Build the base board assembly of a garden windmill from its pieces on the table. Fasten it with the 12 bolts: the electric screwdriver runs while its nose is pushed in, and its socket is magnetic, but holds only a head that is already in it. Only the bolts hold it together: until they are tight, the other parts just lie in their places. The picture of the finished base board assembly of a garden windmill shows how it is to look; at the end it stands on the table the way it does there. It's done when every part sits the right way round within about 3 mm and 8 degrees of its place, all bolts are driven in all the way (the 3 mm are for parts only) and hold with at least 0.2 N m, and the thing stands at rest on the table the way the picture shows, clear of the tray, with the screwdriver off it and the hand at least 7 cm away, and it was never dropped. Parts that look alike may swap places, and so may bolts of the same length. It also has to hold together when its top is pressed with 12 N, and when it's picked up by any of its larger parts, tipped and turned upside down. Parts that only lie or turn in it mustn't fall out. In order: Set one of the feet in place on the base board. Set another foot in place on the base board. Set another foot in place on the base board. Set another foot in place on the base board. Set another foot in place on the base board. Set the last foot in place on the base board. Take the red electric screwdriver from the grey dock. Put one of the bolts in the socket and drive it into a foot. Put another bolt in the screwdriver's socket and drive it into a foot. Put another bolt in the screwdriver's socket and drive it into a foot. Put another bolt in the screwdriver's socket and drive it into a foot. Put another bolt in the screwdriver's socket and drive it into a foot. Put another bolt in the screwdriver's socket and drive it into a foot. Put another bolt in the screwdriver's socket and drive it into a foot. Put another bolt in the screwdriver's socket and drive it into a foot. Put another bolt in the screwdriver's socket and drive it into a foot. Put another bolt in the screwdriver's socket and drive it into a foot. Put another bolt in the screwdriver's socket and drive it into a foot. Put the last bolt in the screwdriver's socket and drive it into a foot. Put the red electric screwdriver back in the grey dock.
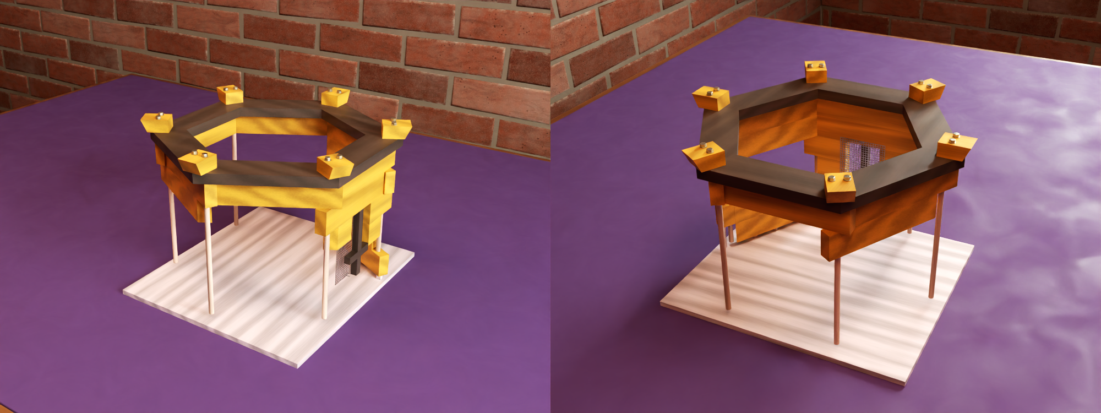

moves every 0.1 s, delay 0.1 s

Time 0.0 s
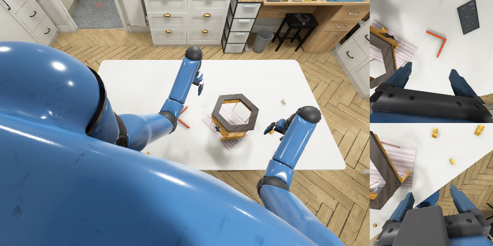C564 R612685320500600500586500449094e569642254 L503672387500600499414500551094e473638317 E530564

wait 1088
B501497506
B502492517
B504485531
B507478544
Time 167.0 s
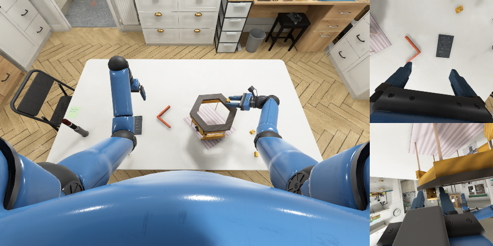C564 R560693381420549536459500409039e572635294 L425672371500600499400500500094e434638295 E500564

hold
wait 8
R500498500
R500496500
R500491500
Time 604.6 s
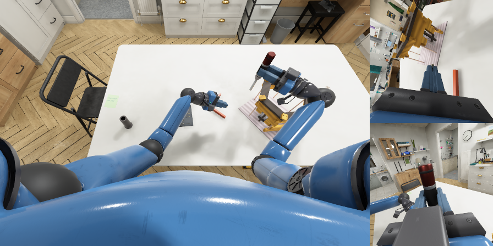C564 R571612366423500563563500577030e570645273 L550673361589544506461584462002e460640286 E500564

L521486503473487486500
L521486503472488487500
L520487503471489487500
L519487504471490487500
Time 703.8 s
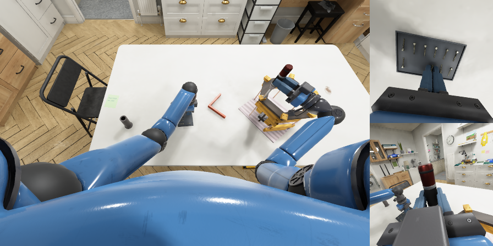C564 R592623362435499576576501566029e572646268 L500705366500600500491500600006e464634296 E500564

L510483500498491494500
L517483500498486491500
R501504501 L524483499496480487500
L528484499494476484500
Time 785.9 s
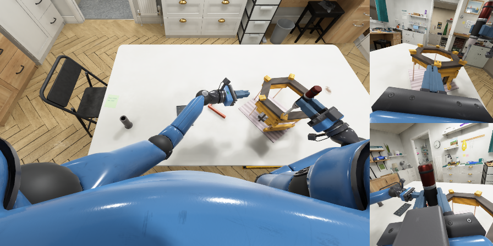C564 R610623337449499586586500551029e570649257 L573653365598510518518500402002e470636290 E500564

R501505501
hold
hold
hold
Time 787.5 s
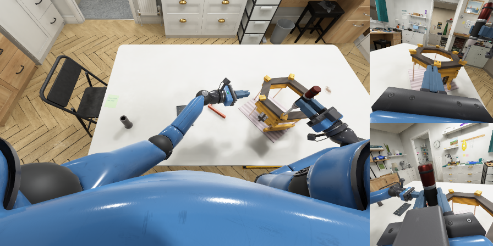C564 R610624337449499586586500551029e570649257 L573653365598510518518501402002e470636290 E500564

hold
hold
hold
hold
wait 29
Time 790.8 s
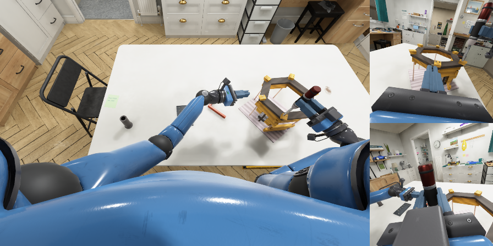C564 R610624337449499586586500551029e570649257 L573653365598510518518501402002e470636290 E500564

hold
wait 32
R500504501499499500500
R500502501499497500500
R500500501499496500500
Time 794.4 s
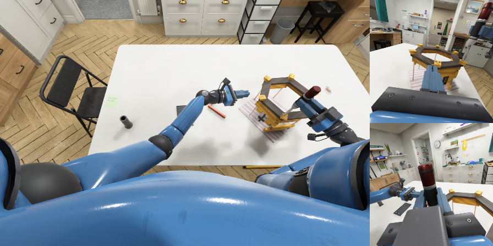C564 R610624337448499586586500552029e570649257 L573653365598510518518501402002e470636290 E500564

R500500501499497500500
R499498500
R499495500500499500500
R499491500
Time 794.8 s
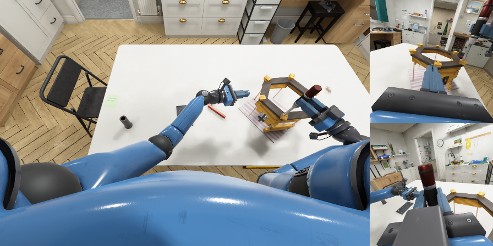C564 R609623337445500583583500555029e572648258 L573653365598510518518500402002e470636289 E500564

R499486499
R499488499
R499492500
R496493503500499500500
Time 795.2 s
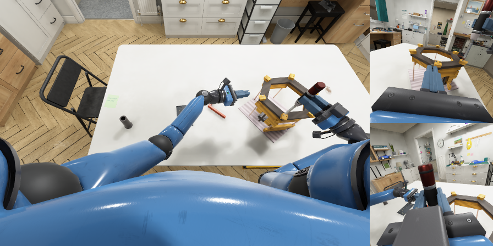C564 R609618337444499583583500556029e574647258 L573653365598510518518500402002e470636290 E500564

R491492507500498500500
R483491513500496500500
R474492520501494500500
R467493524501493500500
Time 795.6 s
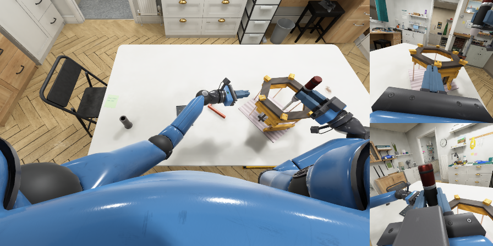C564 R604615341440500580580500560029e573647260 L573653365598510518518500402002e469636289 E500564

R463494526500492500500
R461495528500492500500
R461495529500492500500
R463495528500492500500
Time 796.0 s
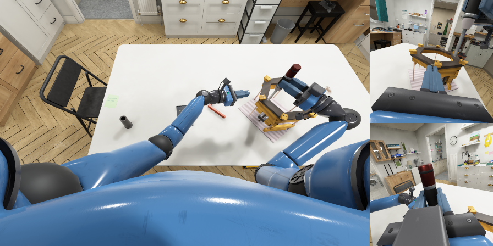C564 R587613353431499573573500569029e571647265 L573653365598510518518500402002e470636289 E500564

R465495526500492500500
R471498522500494500500
R480501516500496500500
R489502509500497500500
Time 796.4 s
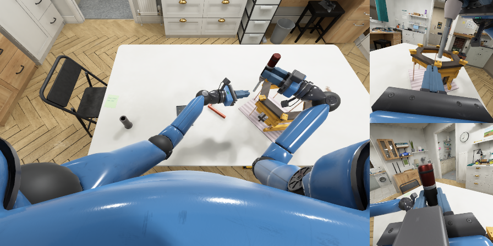C564 R573612364424500565565500576029e570646271 L573653365598510518518500402002e470636289 E500564

R495503503
hold
hold
hold
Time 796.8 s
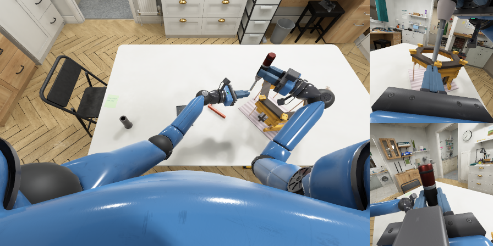C564 R571613366423500563563500577029e569645273 L573653365598510518518500402002e470636289 E500564

R499499500
hold
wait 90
L500497499
L501494499
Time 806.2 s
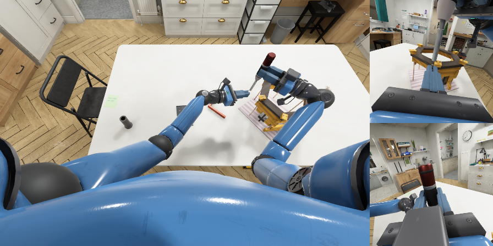C564 R571613366423500563563500577029e569645273 L573653365598510518518500402002e470636289 E500564

L501494500
L501496500
L500497499
L500497499
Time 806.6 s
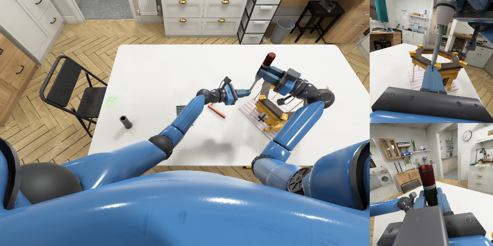C564 R571613366423500563563500577029e569645273 L573651365598510518518500402002e470636289 E500564

L499496500
L500495500
L500495500
L500495499
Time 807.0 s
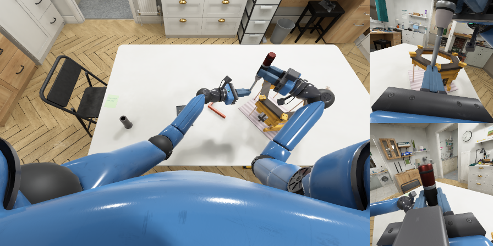C564 R571613366423500563563500577029e569645273 L573650365598510518518500402002e470636289 E500564

L501494499500500499500
hold
L500495499
L500495499
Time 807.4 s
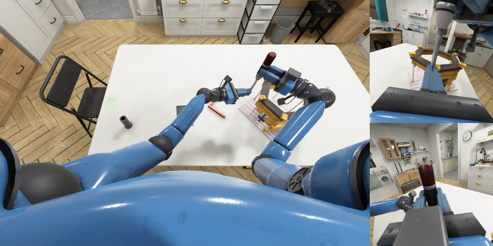C564 R571613366423500563563500577029e570645273 L573649365598510518518500402002e470636289 E500564

hold
L500495499
hold
hold
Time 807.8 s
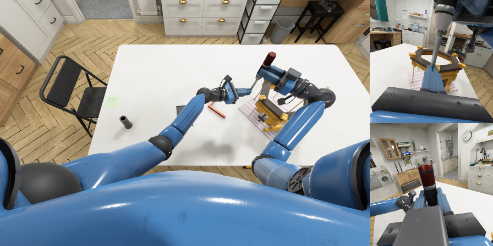C564 R571612366423500563563500577029e570645273 L573648365598510518518500402002e470636289 E500564

L500499500
L500501500
L500501499
L500501499
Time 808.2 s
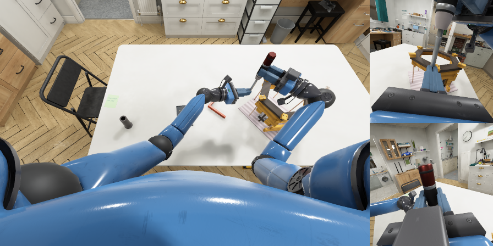C564 R571613366423500563563500577029e570645273 L573649365598510518518500402002e470636289 E500564

hold
hold
hold
hold
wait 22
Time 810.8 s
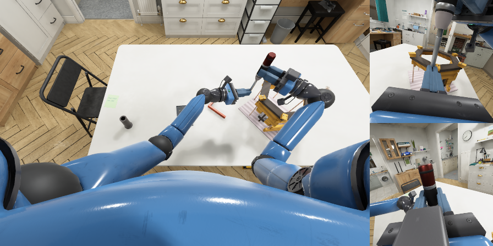C564 R571613366423500563563500577029e570645273 L573649365598510518518500402002e470636289 E500564

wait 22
L500499499500500500514
L500499499500500500508
hold
hold
L499499500
hold
hold
hold
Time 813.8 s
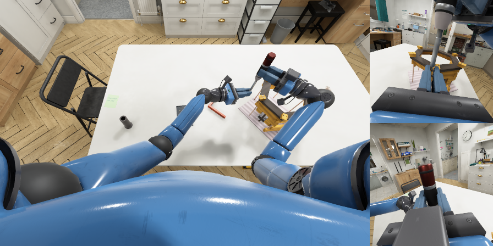C564 R571613366423500563563500577029e569645273 L573649365598510518518500402009e470636289 E500564

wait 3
L498499500
R501499499 L495499499
R504499496500501500500 L491498498
R510498492501503500500 L488498498501500500500
R520497484501505500500 L485500498504501502500
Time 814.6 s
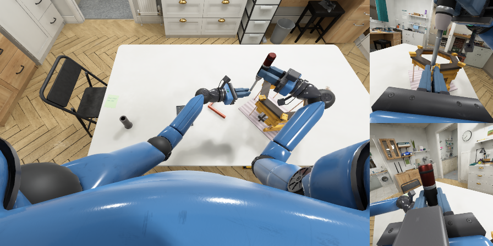C564 R572613365423500564564500577029e570645272 L571649364598510518518500402009e468637288 E500564

R528496478500507500500 L482502496509503504500
R535497474500508501500 L481505496515505507500
R538497471500509501500 L481509496521507510500
R540496469500510500500 L480511496525510512500
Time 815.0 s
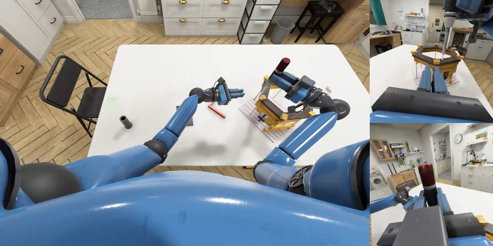C564 R584612357430500571571500570029e571647267 L564650363598514516514514402009e464640286 E500564

R541496469501510500500 L479513496527511514500
R540497470501510500500 L479513496528512514500
R537498472500509500500 L479513496528512514500
R530501477500507500500 L479514496527513514500
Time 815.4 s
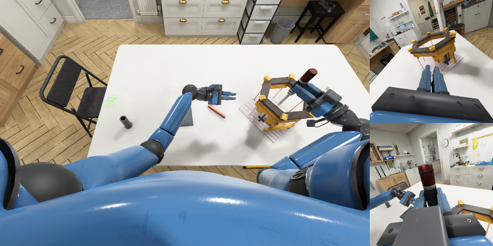C564 R602611343442499581581500558029e573647261 L555656362596528509492553415009e461641286 E500564

R523504483500505500500 L478515496527514514500
R513507490500503500500 L477514497526516514500
R505508496500502500500 L477514496526517514500
R501506499 L477513497525517514500
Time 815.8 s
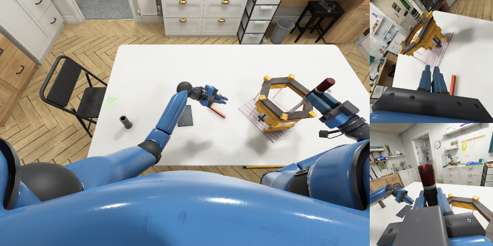C564 R612613336448500586586500552029e575647258 L546661360590543505467575443009e458641286 E500564

R500504500 L477514496524518515500
L476514496523519515500
L476514496522520515500
L475515497521521515500
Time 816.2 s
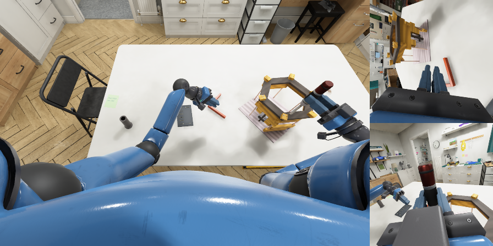C564 R613616335449500586586500551029e574647258 L535668358578563501438578492009e457642285 E500564

L474515498520522515500
L474516498519522516500
L474515497518523516500
R500499499 L473515496517525516500
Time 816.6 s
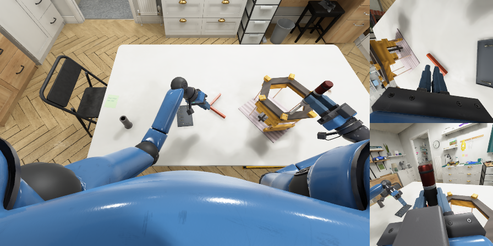C564 R613616335449500586586500551029e574647258 L525674358564577500427561531009e456642285 E500564

L473515496515525517500
L472515496513526517500
L470515496511526517500
L469516496509527518500
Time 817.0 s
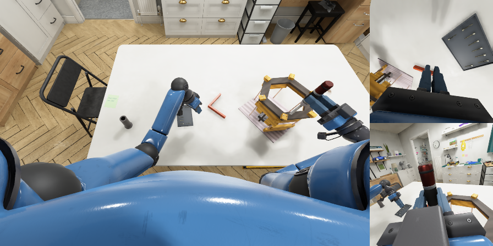C564 R613616335449500586586500551029e574647258 L511682356540592500438527573009e456643284 E500564

L469516496507527518500
L470515497505526517500
L473515497503524516500
L478515498502520513500
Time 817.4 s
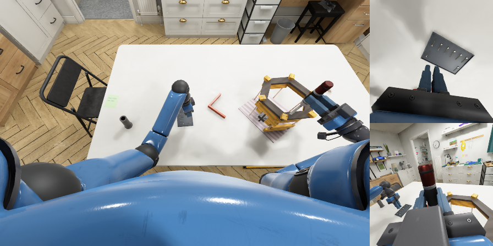C564 R613616335449500586586500551029e574647258 L498689354515599499469505595009e456643283 E500564

L484514498501514509500
L491511499500507505500
L497506500500503502500
L499502500
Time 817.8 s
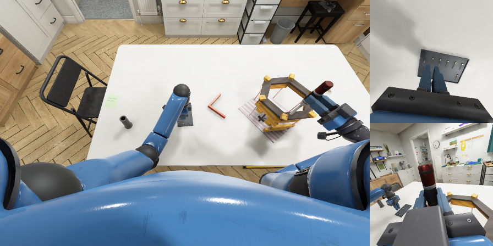C564 R613616335449500586586500551029e574647258 L491695354501600499490501599009e456643282 E500564

hold
hold
hold
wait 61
R500500500 L500503500
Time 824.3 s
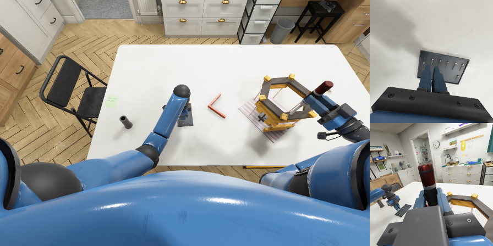C564 R613616335449500586586500551029e574647258 L491696354500600499491501600009e456643282 E500564

R500501501 L499507500501500501500
L499512500
R500500500 L499516499500499500500
R500501500 L499515499
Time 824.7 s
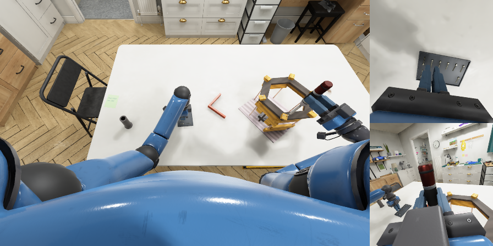C564 R613616336449500586586500551029e574647258 L490698354500600500491500600009e456644281 E500564

R499502500 L500510500500500500500
R499501499 L500506500
R499501499 L500504500
R500501499 L500503500
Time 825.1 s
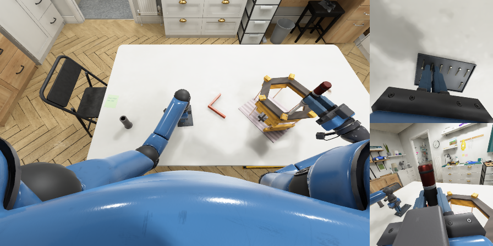C564 R613617336449500586586500551029e574647257 L490704354499600499490501599009e456644281 E500564

R500501499 L500502500
R500501500 L500502500
L500502500
L500502500
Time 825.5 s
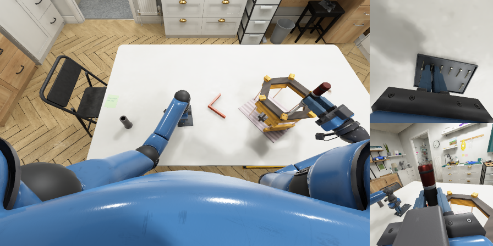C564 R613618335449500586586500551029e573648257 L490705354500600499490500600009e456644282 E500564

L501501500
L501501500
L500501500
hold
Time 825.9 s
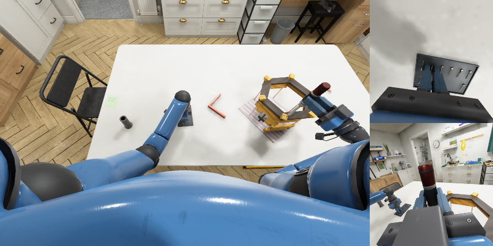C564 R613618336449500586586500551029e573648257 L491706354499600499490501600009e456643282 E500564

hold
hold
hold
hold
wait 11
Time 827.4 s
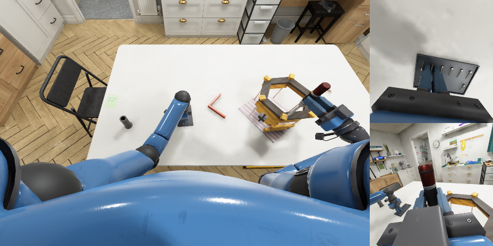C564 R613618336449500586586500551029e573648257 L491706354500600500490500600009e456643282 E500564

hold
hold
hold
hold
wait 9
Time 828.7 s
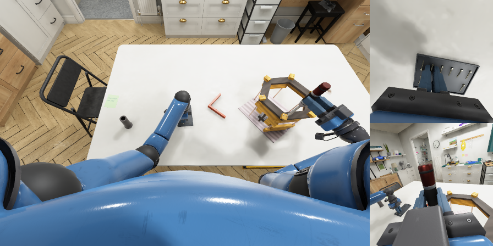C564 R613618336449500586586500551029e573648257 L491706354500600500490500600009e456643282 E500564

hold
hold
hold
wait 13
L500501500500500500503
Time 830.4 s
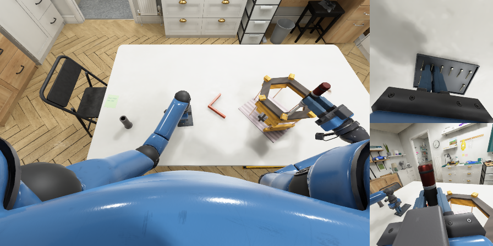C564 R613618336449500586586500551029e573648257 L491706354500600500490500600009e456643282 E500564

R499500500 L500501500500500500503
R499502500 L500501500500500500503
R500504500 L500501500500500500503
R501504500 L500501500500500500503
R500503500 L500501500500500500495
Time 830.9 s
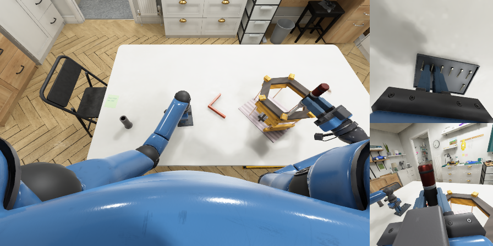C564 R613619336449500586586500551029e573648257 L491706354500600500490500600012e456643282 E500564

R500503500
R500503500
R500502500
R500502500
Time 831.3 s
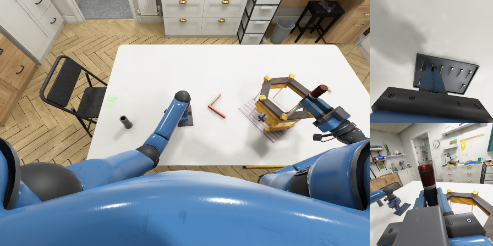C564 R613621336449500586586500551029e573648257 L491706354500600500490500600004e456643282 E500564

R500504500
R500505500 L499500500
R501506500 L498500500
L498500500
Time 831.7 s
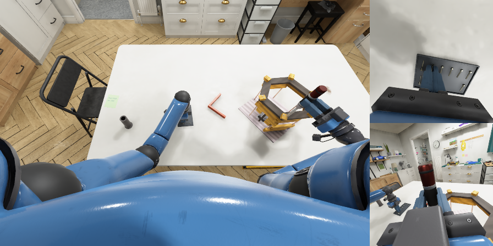C564 R613622336449499586586500551029e573648257 L491706354500600500490500600004e457643282 E500564

L498500500
hold
R501504501 L500500500500500501495
R501505501
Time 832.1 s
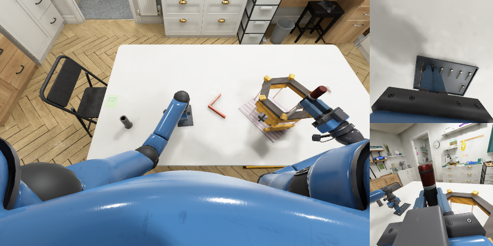C564 R613622336449499586586500551029e573648257 L490706354500600500490500600004e456644282 E500564

hold
hold
R500504501
hold
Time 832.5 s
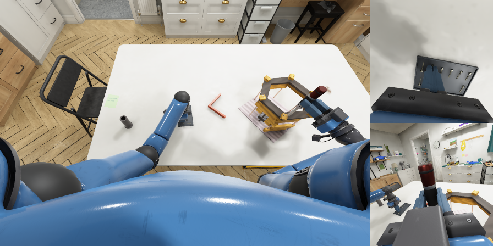C564 R613622336449499586586500551029e573648257 L490706354499600500490500600002e456644282 E500564

hold
R501504501
hold
R501504501
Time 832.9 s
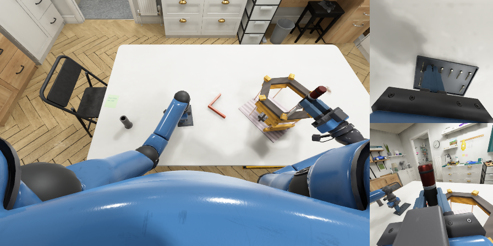C564 R613622336449499586586500551029e573648257 L490706354499600500490500600002e456644282 E500564

hold
R501505501 L500498501
L500496500
L501491500500499499500
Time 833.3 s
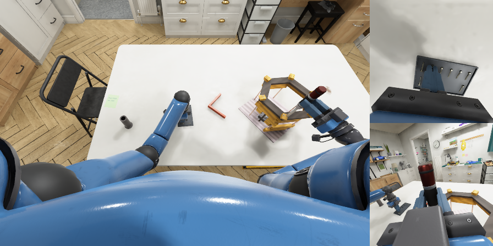C564 R613623336449499586586500551029e573648257 L490706354499600500490500600002e456644282 E500564

L503486500500498498500
R501505501 L509483502501494495500
L515483502501489491500
L522484503501483486500
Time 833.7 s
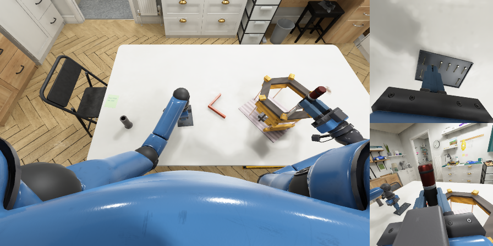C564 R613623336449499586586500551029e573648257 L493699354505600501483500599002e456644281 E500564

L528485504501478482500
L531485505499475480500
L531485506496475479500
L532486505493475478500
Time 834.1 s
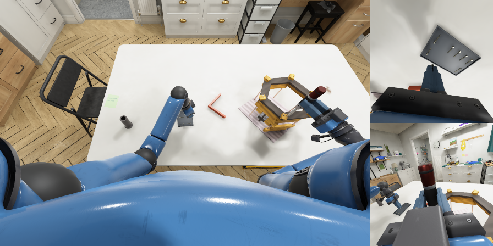C564 R613623336449499586586500551029e573648257 L504692356530595507452509587002e455645279 E500564

L532487505491475479500
L532487505489476480500
L532486504486477480500
R501505501 L531485504484478480500
